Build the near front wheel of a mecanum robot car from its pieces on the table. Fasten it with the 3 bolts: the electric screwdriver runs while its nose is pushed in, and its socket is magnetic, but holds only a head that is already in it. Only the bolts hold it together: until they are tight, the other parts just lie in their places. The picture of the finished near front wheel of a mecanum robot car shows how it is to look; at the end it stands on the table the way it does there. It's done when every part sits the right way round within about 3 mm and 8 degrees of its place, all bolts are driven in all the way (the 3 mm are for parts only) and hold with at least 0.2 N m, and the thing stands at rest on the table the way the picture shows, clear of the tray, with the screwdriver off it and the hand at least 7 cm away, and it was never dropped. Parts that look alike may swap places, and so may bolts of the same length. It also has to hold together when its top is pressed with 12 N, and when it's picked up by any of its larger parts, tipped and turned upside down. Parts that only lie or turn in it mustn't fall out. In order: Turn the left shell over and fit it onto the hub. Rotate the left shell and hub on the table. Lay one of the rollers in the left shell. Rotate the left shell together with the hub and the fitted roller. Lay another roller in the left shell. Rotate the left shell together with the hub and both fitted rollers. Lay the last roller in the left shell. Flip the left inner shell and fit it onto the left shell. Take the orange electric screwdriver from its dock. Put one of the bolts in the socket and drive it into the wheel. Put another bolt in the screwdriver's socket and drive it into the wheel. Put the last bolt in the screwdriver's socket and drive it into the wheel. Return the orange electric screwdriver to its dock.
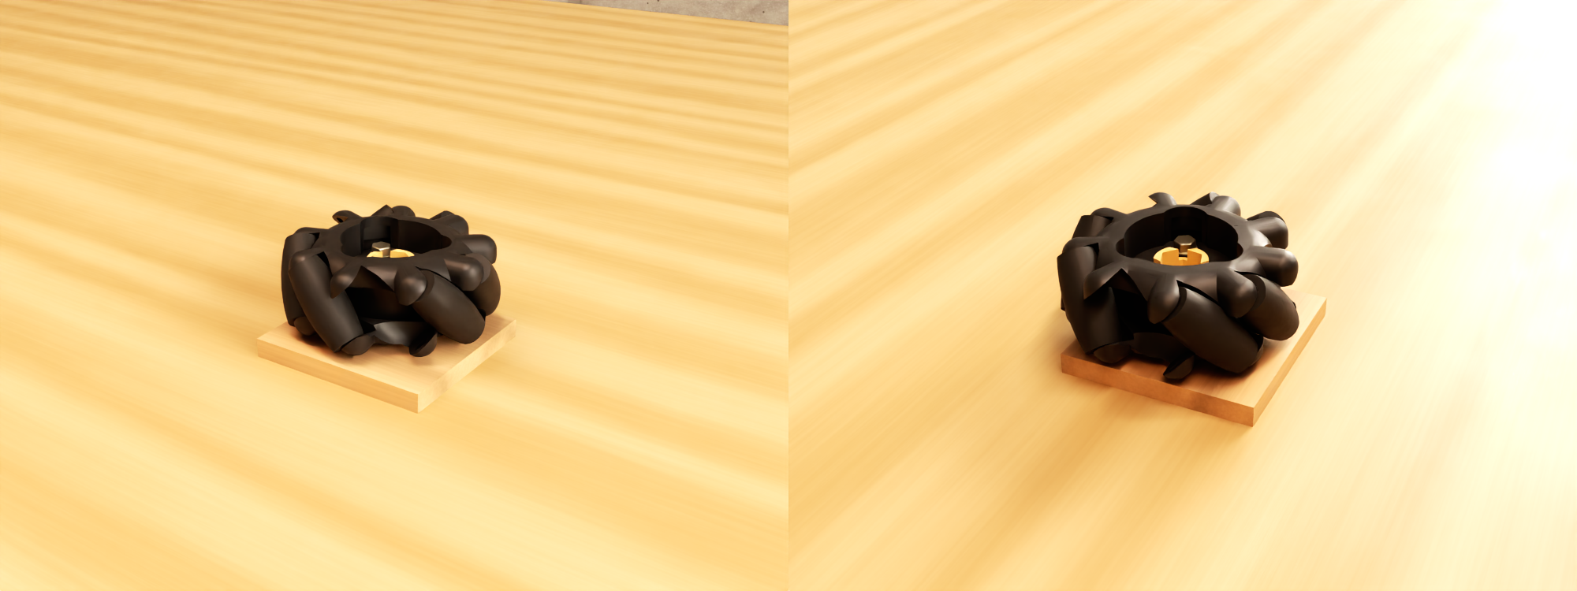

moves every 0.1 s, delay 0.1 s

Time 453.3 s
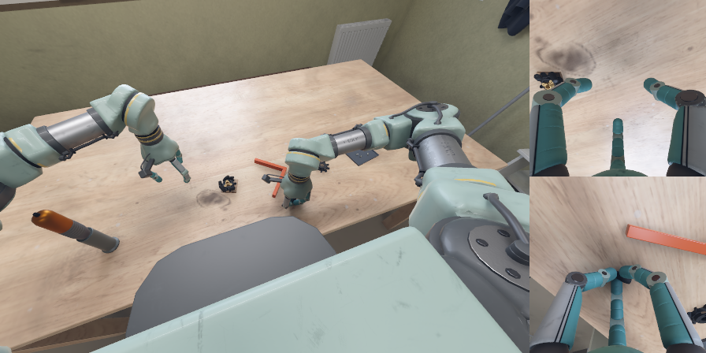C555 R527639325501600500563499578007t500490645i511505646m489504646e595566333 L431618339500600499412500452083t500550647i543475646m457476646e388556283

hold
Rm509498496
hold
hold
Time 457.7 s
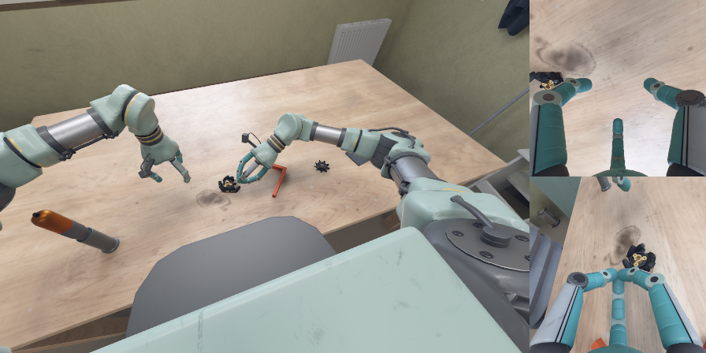C555 R483627339429555456508569572000t500491645i506504644m494505644e586584330 L431618339500600499412500452083t500550647i543475646m457476646e388556283

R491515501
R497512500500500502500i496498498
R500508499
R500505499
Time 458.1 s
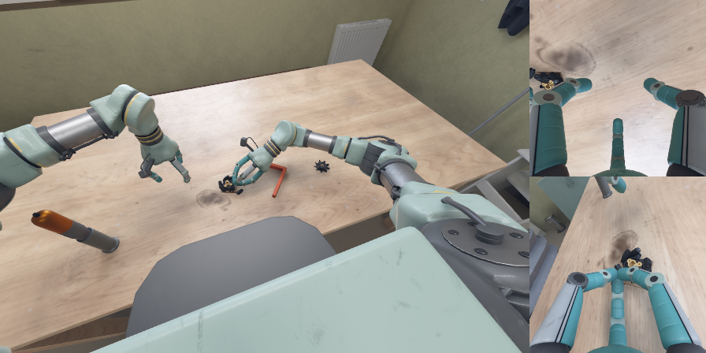C555 R480632340427550454503570571000t500491645i507503644m494503644e581590329 L431618339500600499412500452083t500550647i543475646m457476646e388556283

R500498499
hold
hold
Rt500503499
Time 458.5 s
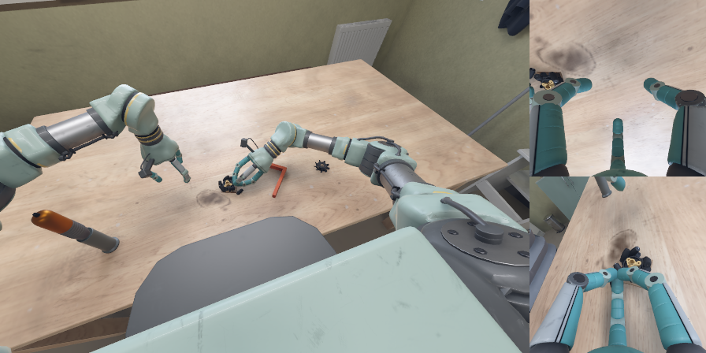C555 R479632340426550454503570571000t500491645i507503644m494503644e581591328 L431618339500600499412500452083t500550647i543475646m457476646e388556283

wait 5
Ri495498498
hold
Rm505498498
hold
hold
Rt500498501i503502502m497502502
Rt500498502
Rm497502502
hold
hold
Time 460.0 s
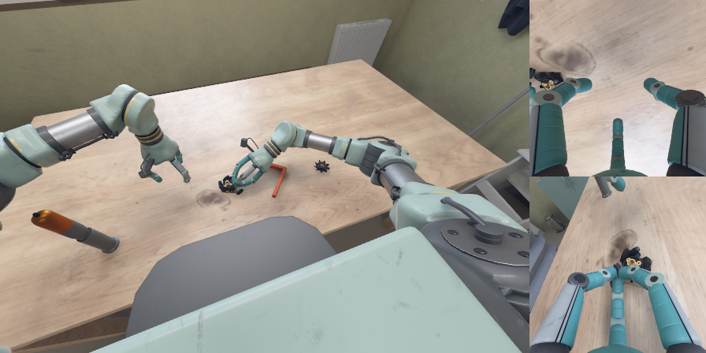C555 R480632340426550454503570571005t500489647i509505646m491505647e581591329 L431618339500600499412500452083t500550647i543475646m457476646e388556283

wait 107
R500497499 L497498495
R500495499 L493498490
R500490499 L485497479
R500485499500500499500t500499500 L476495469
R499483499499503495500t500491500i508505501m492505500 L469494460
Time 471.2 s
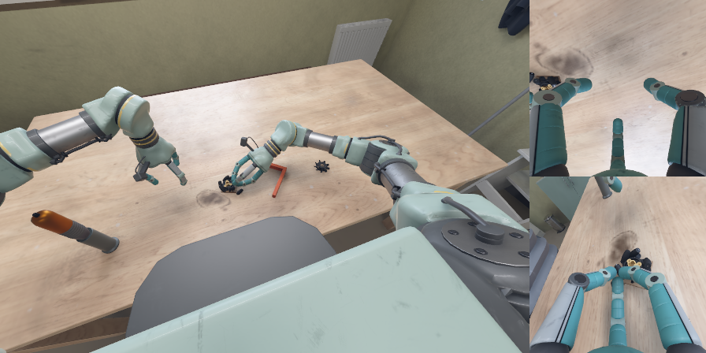C555 R479631340426550454503570571005t500489647i509505646m491505647e581590329 L428618335500600499412500452083t500550647i543475646m457476646e386555281

R497483499498506490500t500483500i515509501m485509500 L466493456
R495487499496510483500t500476500i521513500m478512500 L470494459
R494491499495513477500t500475500i524514500m476514500 L476495468
R493494499494516472500t500476500i522513500m478513500 L485496480
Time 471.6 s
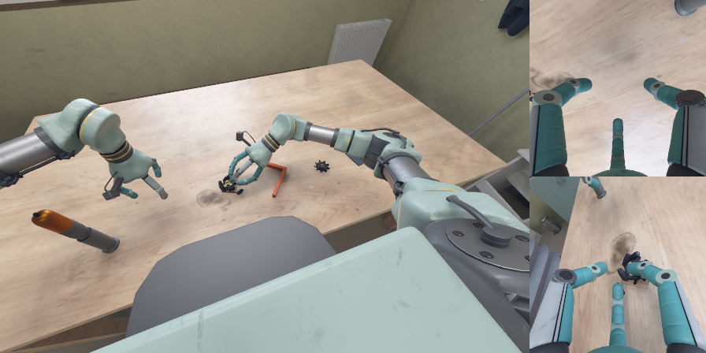C555 R479626340430558458517571568042t500470647i524514647m475514647e582586331 L418616322500600500412500452083t500550647i543475646m457476646e376554268

R492495499494518471500m485509500 L492498490
R492496500495520470500
R492496500496522471500 L500499498
R492496499498523471500
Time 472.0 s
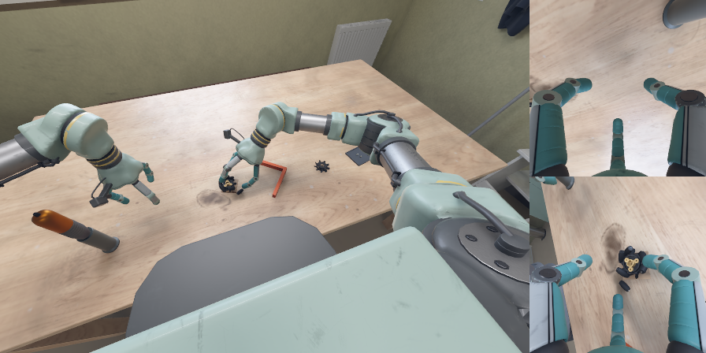C555 R477626340445576466553563557082t500450647i542524647m458525647e577576337 L415616319500600499412500452083t500550647i543475646m457476646e372554263

R492496499499524472500
R492497499501525473500
R491497500502526474500
R491497500504527475500
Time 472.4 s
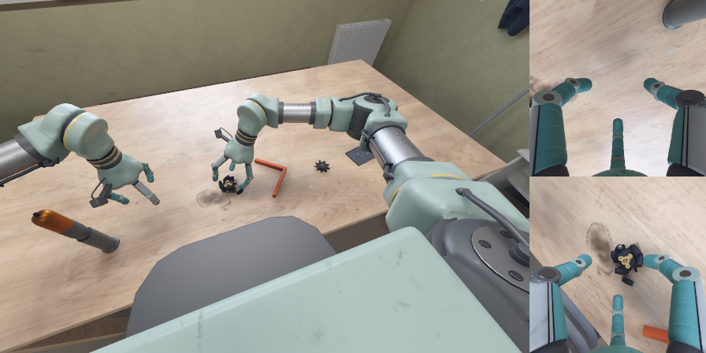C555 R474625341464591478583542537084t500450647i543525647m457525647e566567342 L415616319500600499412500452083t500550647i543475646m457476646e372554263

R491497500505527476500
R492498499506527478500
R492499499507527479500
R494502499507523482500
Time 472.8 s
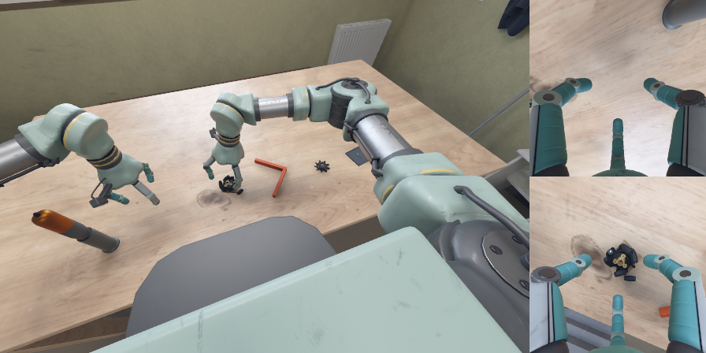C555 R472625341485599491598516510084t500450647i543525647m457525647e552560344 L415616319500600499412500452083t500550647i543475646m457476646e372554263

R495506500507518486500
R498509499504512491500
R499509499
R500507499
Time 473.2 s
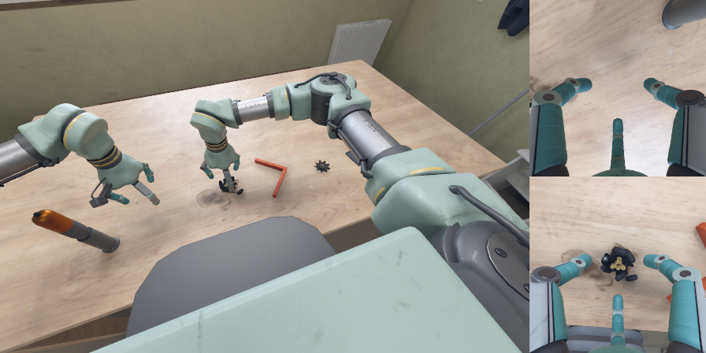C555 R470628341500600499600500490084t500450647i543525647m457525647e541556343 L415616319500600499412500452083t500550647i543475646m457476646e373554263

hold
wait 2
R501499499
hold
hold
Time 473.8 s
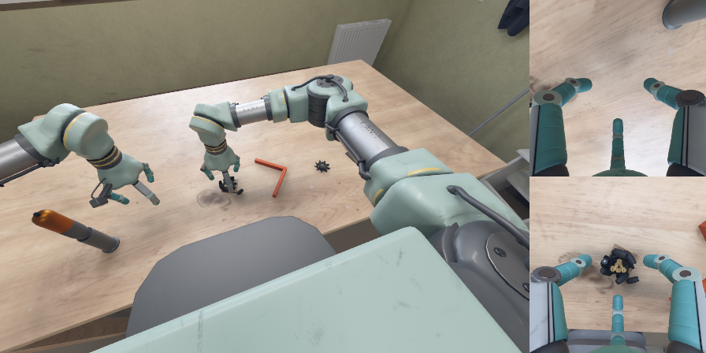C555 R470629341501600499599499489084t500450647i543525647m457525647e539557343 L415616319500600499412500452083t500550647i543475646m457476646e373554263

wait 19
R502500499501502500500
R502503499501505500500
R502507499500511500500
R501511499500516500500
R501514500500520500500
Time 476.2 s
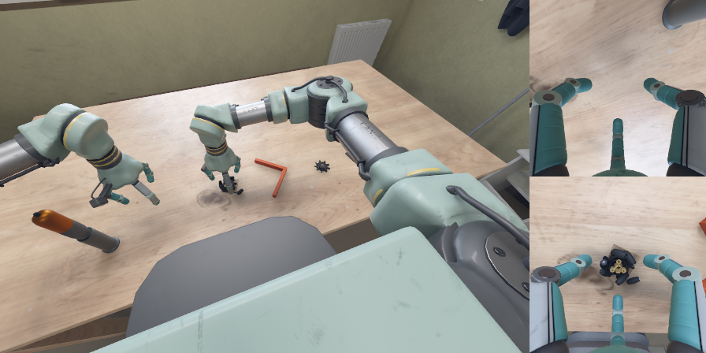C555 R470630341501600500599499484084t500450647i543525647m457525647e540558343 L415616319500600499412500452083t500550647i543475646m457476646e373554263

R501515499500521500500
R501513499500519500500
R501510499500515500500
R501506499500510500500
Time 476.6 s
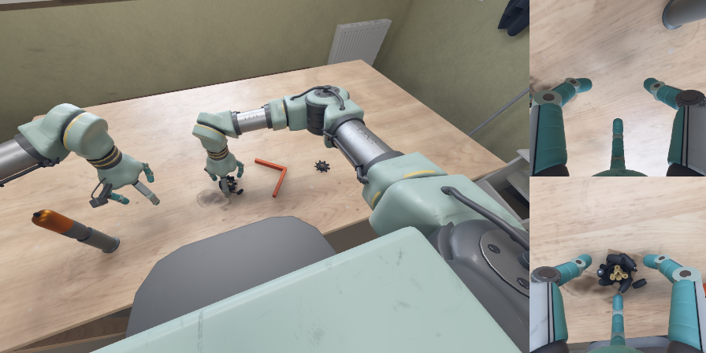C555 R470635341501600499593499462084t500450647i543525647m457525647e539563342 L415616319500600499412500452083t500550647i543475646m457476646e373554263

hold
hold
hold
hold
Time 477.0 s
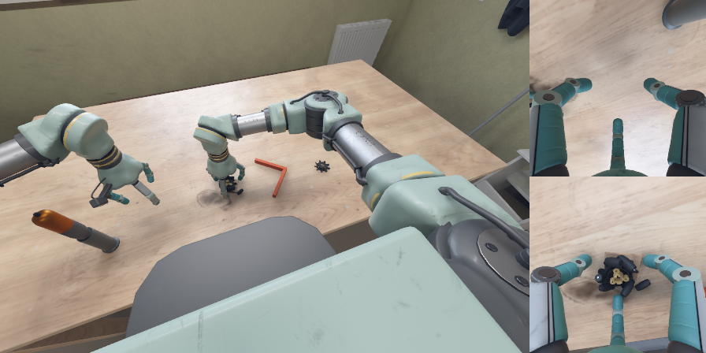C555 R470637341501600499589499454084t500450647i543525647m457525647e539565342 L415616319500600499412500452083t500550647i543475646m457476646e373554263

hold
Rt500502500i498499500m502499500
Rt500511500i491495500m509494500
Rt500512500i490494500m510494500
Rt500512500i490494500m510494500
Rt500502499i498499499m502499499
Rt500502499i498499499m502499499
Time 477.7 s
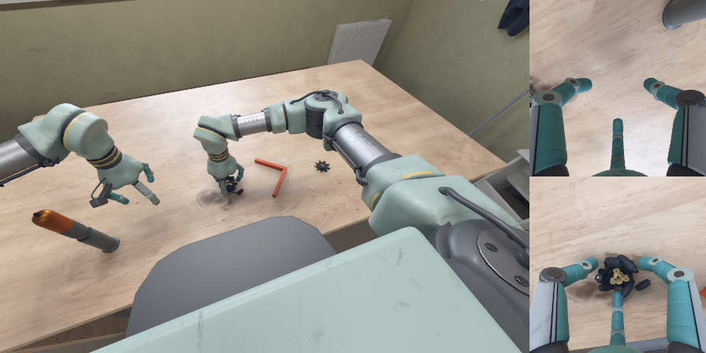C555 R470637341501600499589499454063t500461647i534520647m466520647e539565342 L415616319500600499412500452083t500550647i543475646m457476646e373554263

Rt500502499i498499499m502499499
hold
Ri498499500m502499500
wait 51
R500498498
R498498497
R496498496
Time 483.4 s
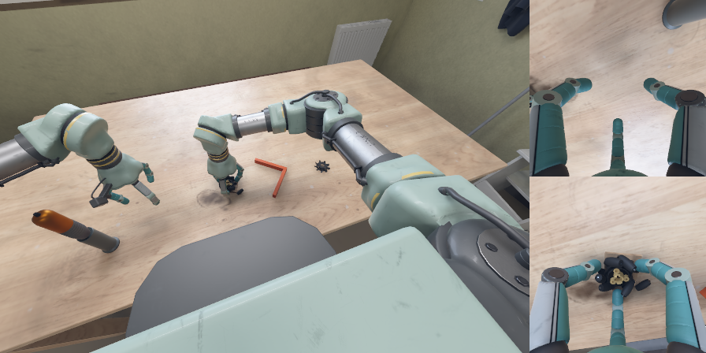C555 R470637341501600499589499454055t500465646i531518646m469518646e539565342 L415616319500600499412500452083t500550647i543475646m457476646e373554263

R493499495
R490499494
R488499493
R486499492
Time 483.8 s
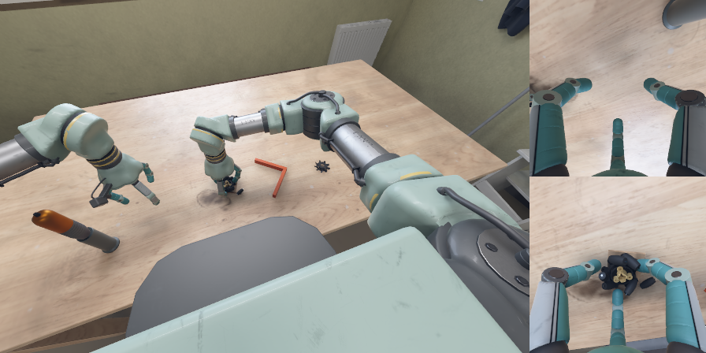C555 R468637340501600499589499454056t500465646i531518646m469518646e537565341 L415616319500600499412500452083t500550647i543475646m457476646e373554263

R485499491
R485499491
R485499490
R486499491
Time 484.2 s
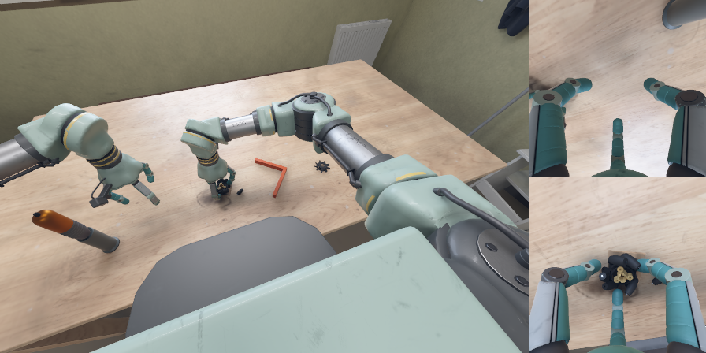C555 R463637337501600499589499455056t500465646i531518646m469518646e532565340 L415616319500600499412500452083t500550647i543475646m457476646e373554263

R487498491
R488498492
R490498494
R493499496
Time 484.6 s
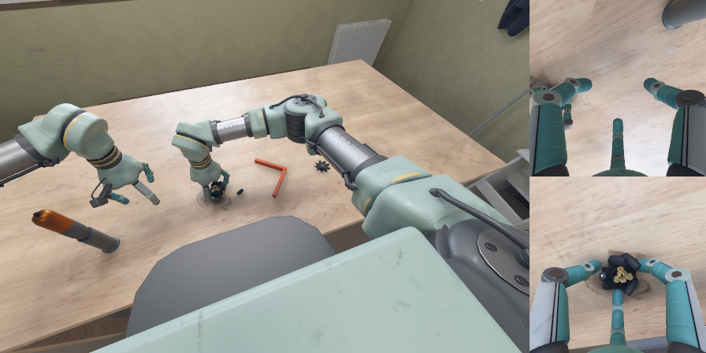C555 R458637335501600499589499454056t500465646i531518646m469518646e527566339 L415616319500600499412500452083t500550647i543475646m457476646e373554263

R497499497
hold
hold
hold
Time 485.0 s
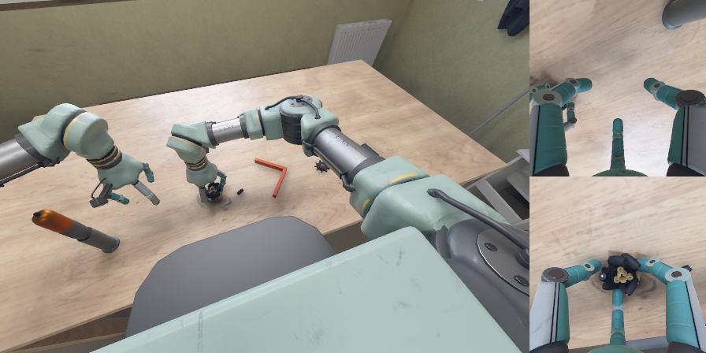C555 R456637334501600499589499454056t500465646i531518646m469518646e525566338 L415616319500600499412500452083t500550647i543475646m457476646e373554263

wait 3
Rt500496501i504502501m496502501
Rt500489501i509505501m491505501
Rt500486500i511507500m488507500
Ri509505500
hold
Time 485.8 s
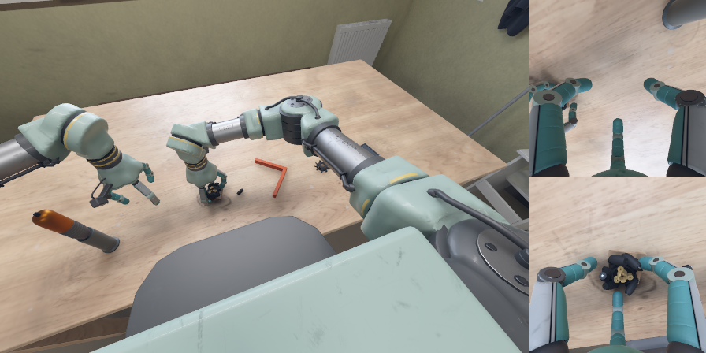C555 R456637334501600499589499455072t500456647i538522647m462522647e525566338 L415616319500600499412500452083t500550647i543475646m457476646e373554263

Rt500498500
hold
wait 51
R501496500
R501491500
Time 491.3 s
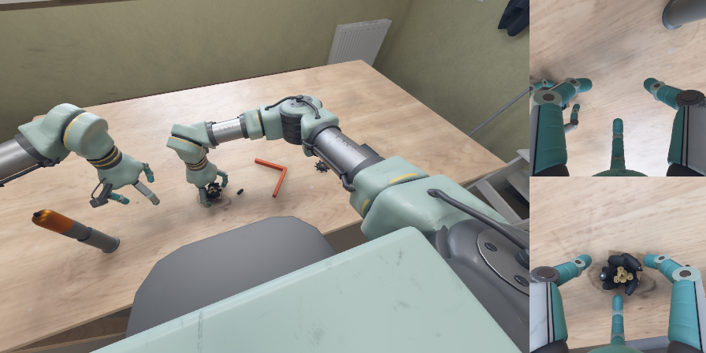C555 R456637334501600499589499454084t500450646i543525647m457525646e525566338 L415616319500600499412500452083t500550647i543475646m457476646e373554263

R501484499e500495501
R501476499t500502500i499499500m502499500
R504473499498503502500t500510500i491495500m509495500
R508475499496507504500t500512500i490494500m511494500
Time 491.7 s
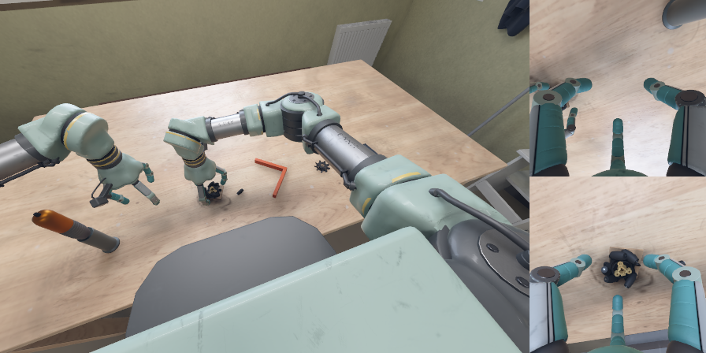C555 R456632334501600499589499455083t500451647i543524647m457525646e525564339 L415616319500600499412500452083t500550647i543475646m457476646e373554263

R516483499491514507500t500512500i489494500m510494500
R522491499486521509500t500512500i489494500m510494500
R528498499481526511500t500504499i494497498m505497499
R530502499479528512500t500513496i483490494m516491495
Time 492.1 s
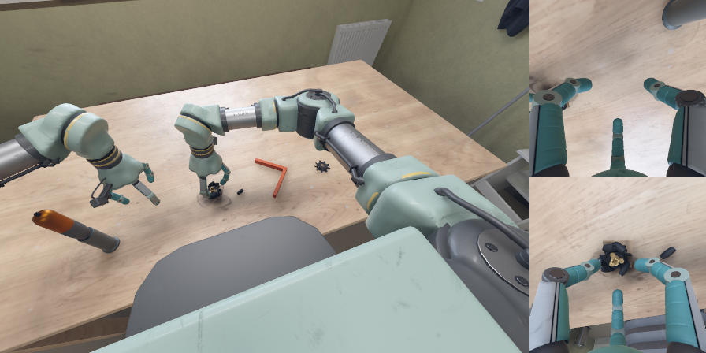C555 R461627333492599489580500440053t500466647i530517647m470517646e534564341 L415616319500600499412500452083t500550647i543475646m457476646e373554263

R531504499477529511500t500522491i473484486m527484487
R531505498475529510500t500526489i469482483m531482483
R531506498474528508500t500494504i509505505m493504505
R530507498474526507500m482511510
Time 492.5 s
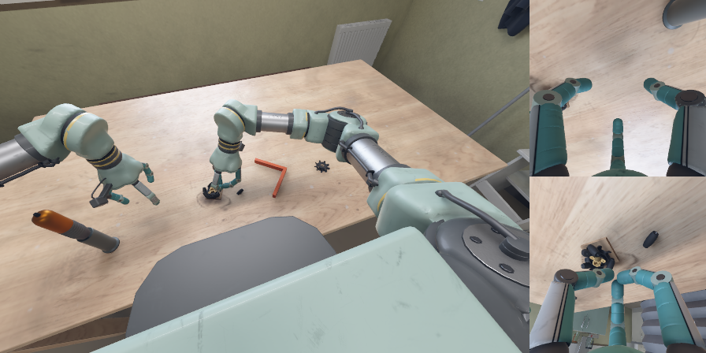C555 R469628332473591469557489418000t500489638i505502635m494502635e553576340 L415616319500600499412500452083t500550647i543475646m457476646e372554263

R526510498478521505500
R520514499483515504500
R512515499489509502500t500499500
R506514499t500500499i501501500
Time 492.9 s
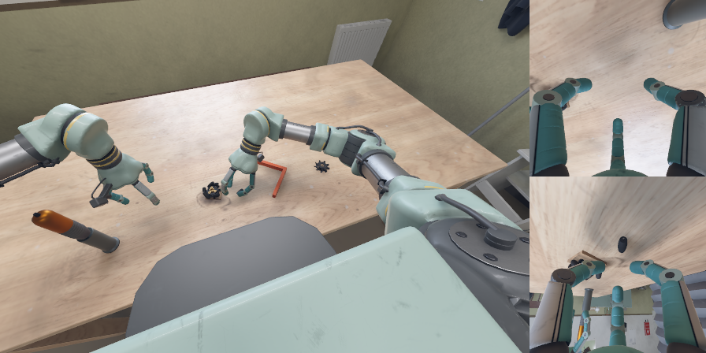C555 R477632332459580456538471412043t500471648i525514647m475515646e567587334 L415616319500600499412500452083t500550647i543475646m457476646e372554263

R502509498
R501504499t500499500
hold
hold
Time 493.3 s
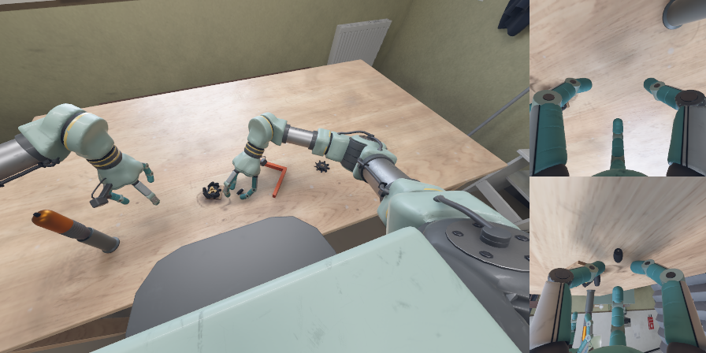C555 R478635332458578454536468412044t500470647i526515647m474515646e569589333 L415616319500600499412500452083t500550647i543475646m457476646e372554263

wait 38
R501497499
R501493499
R501490499503496501500t500509500i493496500m507496500
R500489499508490502500t500504499i496498499m504498499
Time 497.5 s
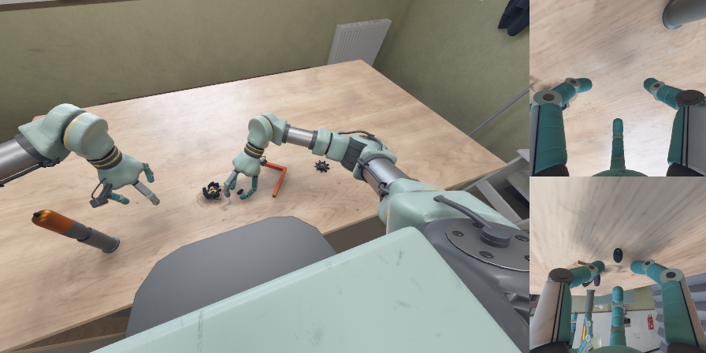C555 R478635332458578454536468412044t500470647i526515647m474515646e569589333 L415616319500600499412500452083t500550647i543475646m457476646e372554263

R500491499514482504500t500512496i485491494m514491494
R501494499518476506500t500521490i474485485m525485485
R501497499520472506500t500526487i469482480m530482480
R501498499520471506500t500519490i478487485m522488485
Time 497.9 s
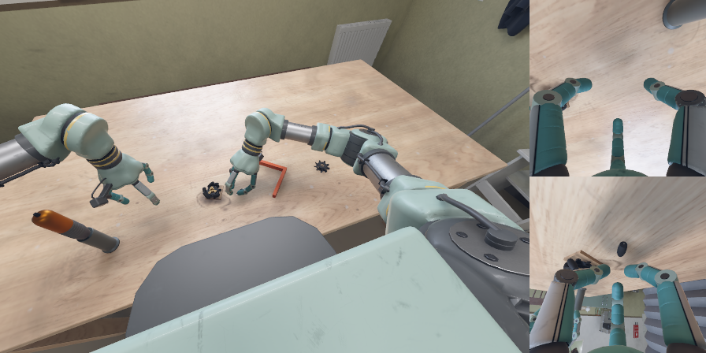C555 R478632332462582458551481416014t500483643i512507642m488507641e568585335 L415616319500600499412500452083t500550647i543475646m457476646e372554263

R501498499520470505500t500511495i486493492m515493492
R501498500519469504500t500509497i488494494m512495495
R501498500519468503500t500508497i489495495m511495496
R501498499518468503500t500490505i511508508m489508508
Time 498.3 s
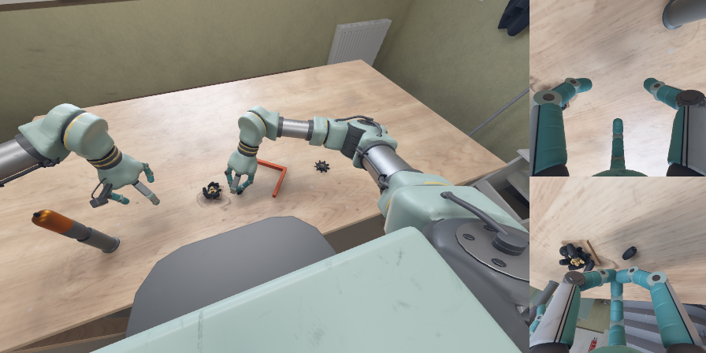C555 R478632332469589466577502437000t500491642i505502639m495501639e566580338 L415616319500600499412500452083t500550647i543475646m457476646e372554263

R501499499517468502500t500491504i511508507
R501499498516467502500
R500499499516467501500
R501498499515466500500t500498501e484484506
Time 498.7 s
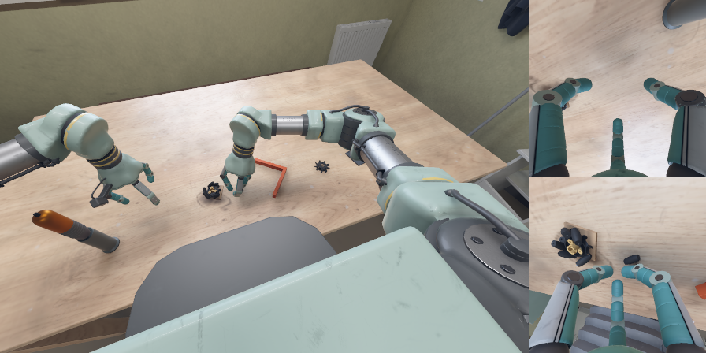C555 R479632332478594475595514471018t500483646i514508646m486508646e562574340 L415616319500600499412500452083t500550647i543475646m457476646e372554263

R501498500514466499500
R501498500513466498500t500499500
R501498499513466497500
R501498499512465497500
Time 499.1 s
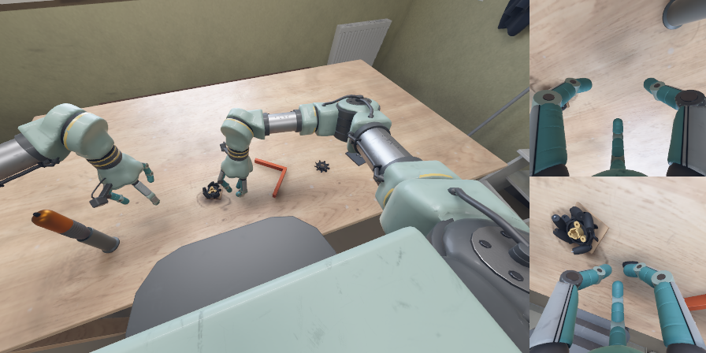C555 R479632332487598484598515512022t500481647i516509647m484509647e557568342 L415616319500600499412500452083t500550647i543475646m457476646e372554263

R501499499511465496500
R501499500510465495500
R502500501509468495500
R506501504508474495500
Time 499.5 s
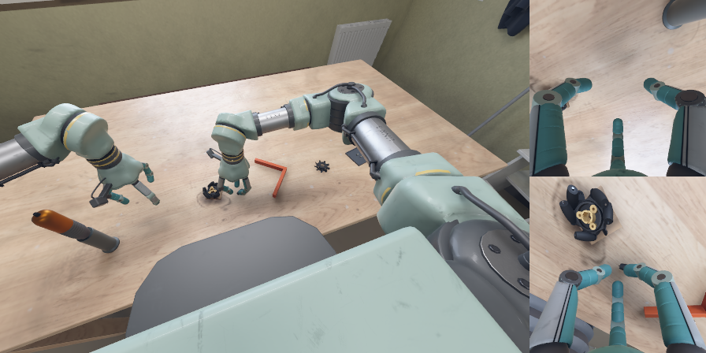C555 R479632333496600493585507552022t500481646i516509647m484509647e551561344 L415616319500600499412500452083t500550647i543475646m457476646e372554263

R511503507505482497500
R516505512503490498500
R516506513
R513507511
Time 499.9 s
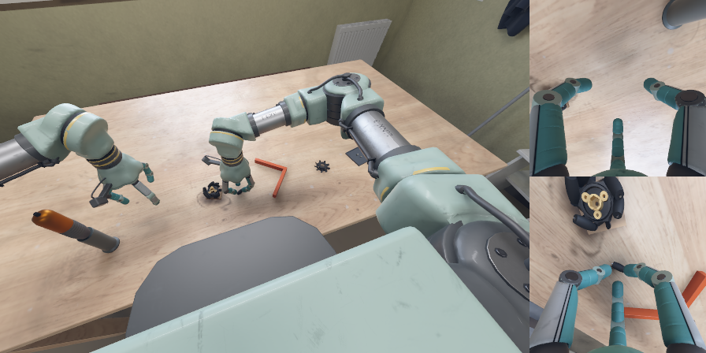C555 R482633335501600500570500571022t500481646i516509647m484509647e550557344 L415616319500600499412500452083t500550647i543475646m457476646e373554263

R508506506
R504505503
R501503501
R499501501
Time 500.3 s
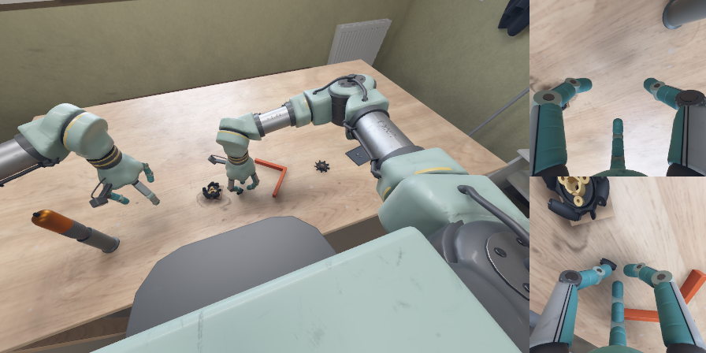C555 R485636338501600500569499572022t500481646i516509647m484509647e552558344 L415616319500600499412500452083t500550647i543475646m457476646e372554263

R498500502
R497500503
R497499503t500499501
hold
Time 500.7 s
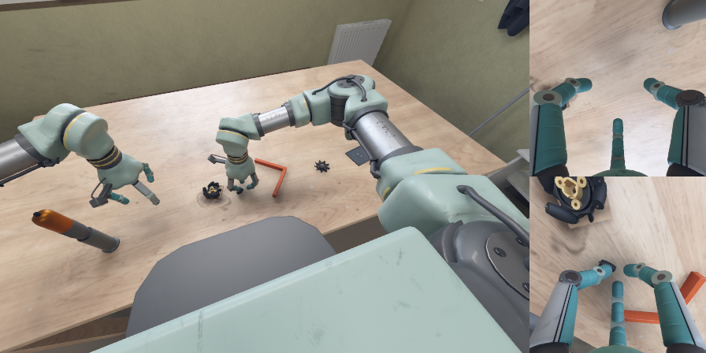C555 R485636339501600500569499572021t500482646i516509647m484509647e551558344 L415616319500600499412500452083t500550647i543475646m457476646e372554263

R500498500t500498501
R501496499
R500495497
R498494496
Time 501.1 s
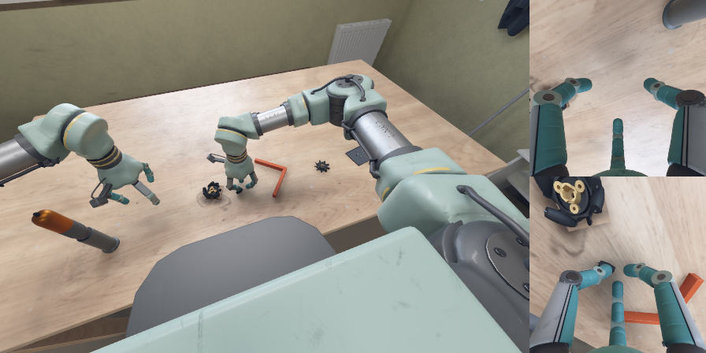C555 R484636340501600500569499572022t500481647i516509647m484509647e551558344 L415616319500600499412500452083t500550647i543475646m457476646e372554263

R494495492
R491497488
R489499486t500501500
R489502486
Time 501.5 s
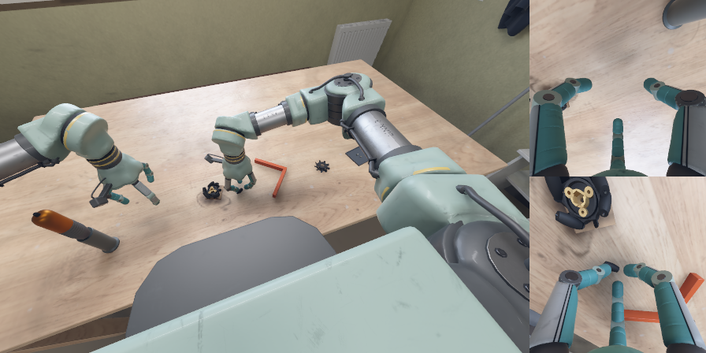C555 R482635338501600500569499572022t500480647i516509647m484509647e549557344 L415616319500600499412500452083t500550647i543475646m457476646e372554263

R491503488
R495504492
R499504496
hold
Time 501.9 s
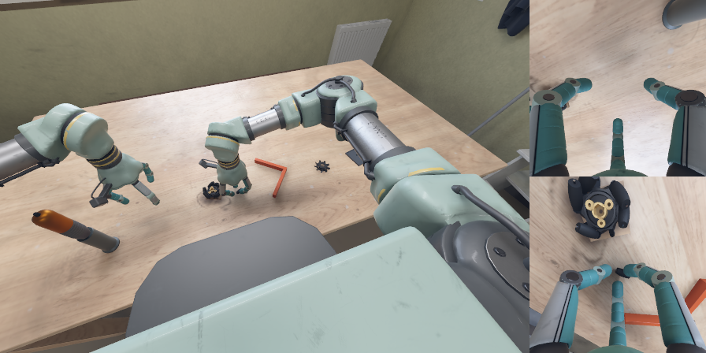C555 R479636334501600500569499572022t500481647i516509647m484509647e545558344 L415616319500600499412500452083t500550647i543475646m457476646e373554263

hold
hold
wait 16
R501500500
R501502500
